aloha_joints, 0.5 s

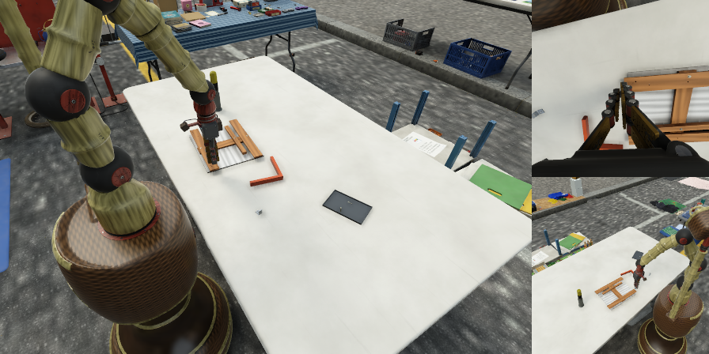R joints -24 -6 36 120 -1 31 33, 371 146 78, 0 -1 -100, 14 99 -1, 1. Torso joints 121. Base. Camera 79 -734 814, 38 63 -68, 86 -52 -1
[-0.412, -0.113, 0.623, 2.089, -0.020, 0.544, 0.574, 0.01, 0.121, 0.000, 0.000, 0.000]

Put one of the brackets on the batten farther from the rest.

[-0.471, -0.077, 0.648, 2.071, 0.003, 0.499, 0.571, 0.00, 0.121, 0.000, 0.000, 0.000]
